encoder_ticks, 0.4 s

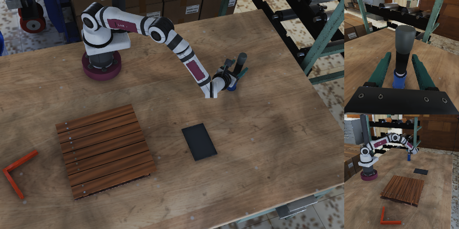R joints -41 66 67 57 86 24, 260 525 139, -52 80 -30, 84 55 0, 52. Camera 1003 -117 1210, -47 24 -85, 32 94 8
1585,2799,2816,2691,3028,2321,52

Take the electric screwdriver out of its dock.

1578,2804,2810,2698,3021,2324,50
